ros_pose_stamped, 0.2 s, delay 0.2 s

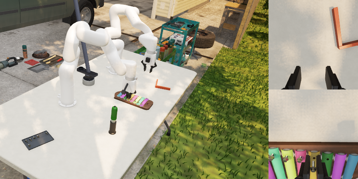R 402 -47 62, 1 8 -100, -100 -4 -1, 11. L 390 301 150, 0 0 -100, 100 4 0, 45. Camera 1058 -1475 1010, -35 80 -49, 88 46 12
right_pose: {position: {x: 0.4023, y: -0.0473, z: 0.0618}, orientation: {x: -0.720, y: 0.693, z: 0.025, w: 0.031}}
right_gripper: {position: 0.0108}
left_pose: {position: {x: 0.3897, y: 0.3014, z: 0.1497}, orientation: {x: 0.692, y: 0.722, z: -0.001, w: 0.000}}
left_gripper: {position: 0.0447}

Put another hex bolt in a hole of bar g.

right_pose: {position: {x: 0.4006, y: -0.0504, z: 0.0574}, orientation: {x: -0.720, y: 0.693, z: 0.025, w: 0.031}}
right_gripper: {position: 0.0071}
left_pose: {position: {x: 0.3896, y: 0.3015, z: 0.1497}, orientation: {x: 0.692, y: 0.722, z: 0.000, w: 0.000}}
